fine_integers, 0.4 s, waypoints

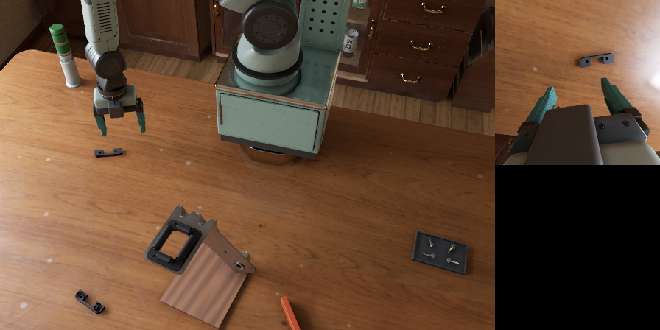R 119 -374 55, 0 0 -100, 40 -91 0, 88. Camera 923 170 1002, -62 -16 -77, -26 96 1
11908,-37409,5545,30737,6492,-14,8788

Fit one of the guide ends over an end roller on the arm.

16792,-40234,6131,30809,6141,-17,8788
